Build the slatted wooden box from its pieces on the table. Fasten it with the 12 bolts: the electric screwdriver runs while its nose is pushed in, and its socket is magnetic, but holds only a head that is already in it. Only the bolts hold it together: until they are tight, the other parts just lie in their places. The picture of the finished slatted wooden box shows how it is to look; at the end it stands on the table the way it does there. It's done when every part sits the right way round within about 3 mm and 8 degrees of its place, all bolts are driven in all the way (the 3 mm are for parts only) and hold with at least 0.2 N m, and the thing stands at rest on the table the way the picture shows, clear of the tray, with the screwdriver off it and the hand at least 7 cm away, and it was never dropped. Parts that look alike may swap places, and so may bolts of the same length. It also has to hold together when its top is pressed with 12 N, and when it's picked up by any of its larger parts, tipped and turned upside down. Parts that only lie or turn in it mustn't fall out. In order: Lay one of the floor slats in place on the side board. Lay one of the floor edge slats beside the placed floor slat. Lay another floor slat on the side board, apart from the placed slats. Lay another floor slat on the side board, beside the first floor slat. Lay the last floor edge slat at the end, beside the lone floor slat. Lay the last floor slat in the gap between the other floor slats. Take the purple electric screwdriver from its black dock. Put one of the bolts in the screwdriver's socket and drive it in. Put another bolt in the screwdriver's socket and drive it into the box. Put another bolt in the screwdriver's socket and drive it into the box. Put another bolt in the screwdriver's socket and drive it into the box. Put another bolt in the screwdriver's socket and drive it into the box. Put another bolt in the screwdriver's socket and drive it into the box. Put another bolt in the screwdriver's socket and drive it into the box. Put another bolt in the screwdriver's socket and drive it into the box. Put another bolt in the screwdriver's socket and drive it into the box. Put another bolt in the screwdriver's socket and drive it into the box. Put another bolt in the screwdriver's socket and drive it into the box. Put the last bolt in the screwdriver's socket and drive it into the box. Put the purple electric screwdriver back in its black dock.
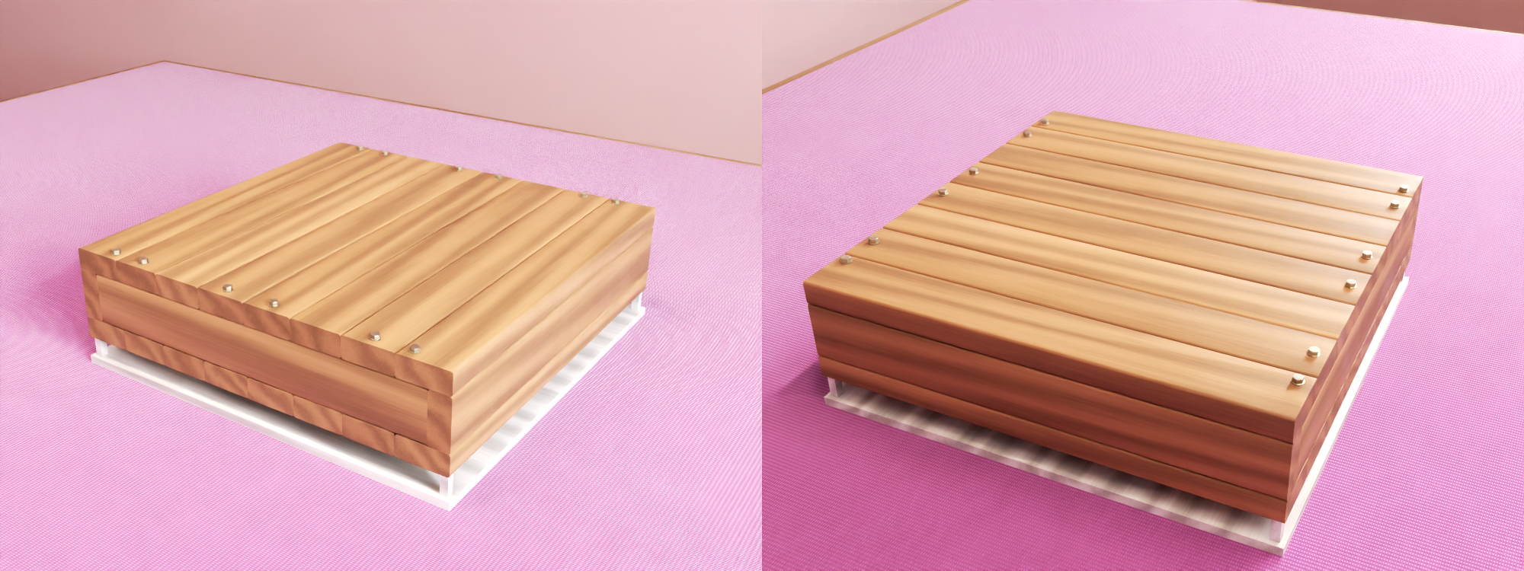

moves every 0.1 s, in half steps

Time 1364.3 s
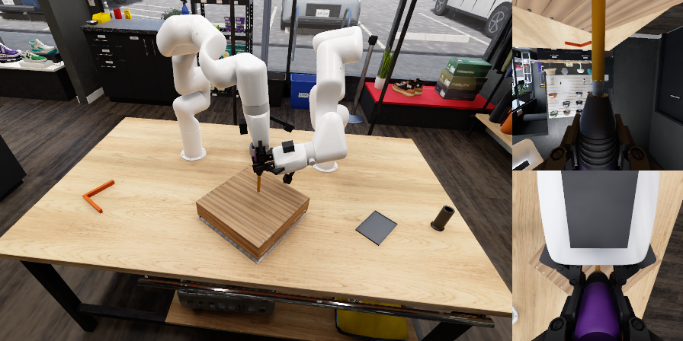C539 R506626426512599501507500400036e438563514 L503635426403521493507500400036e570562518

hold
hold
hold
hold
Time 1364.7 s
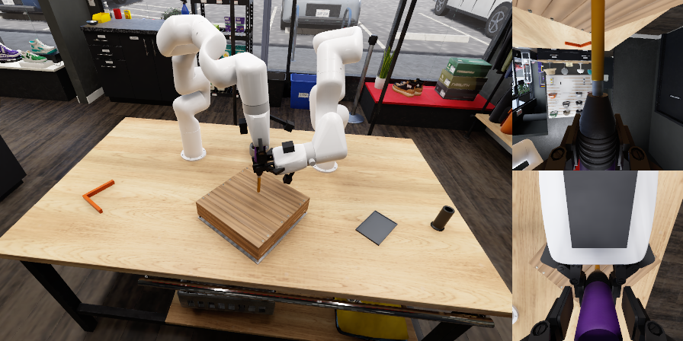C539 R506626426512599501507500400061e438563514 L503635426403521493507501400036e571562518

hold
hold
R500498500
R502490500
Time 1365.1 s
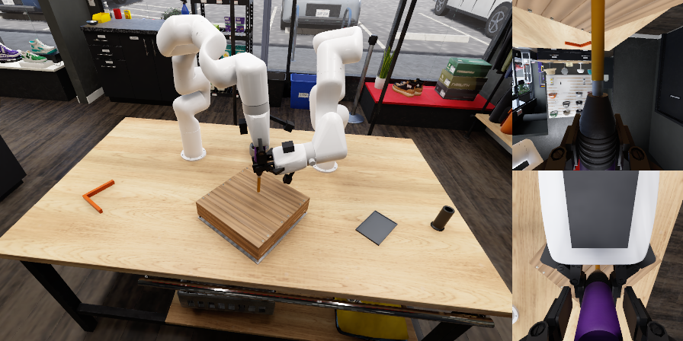C539 R506626426512599501507500400060e438563514 L503635426403521493507501400036e571562518

R504476500
R504460498
R500448496
R495442494500502500500
